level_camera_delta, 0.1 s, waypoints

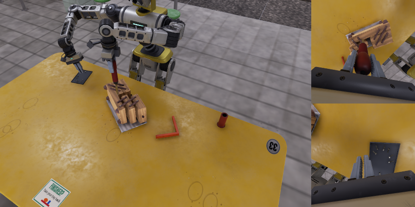R -506 912 1158, 31 93 -18, -95 32 1, 6. L -210 649 851, -1 100 0, 14 0 99, 34. Base. Camera 1008, 0 73 68, 100 0 0

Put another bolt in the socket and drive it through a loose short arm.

R473508505514521515502 L509505477500500500466 B500500500
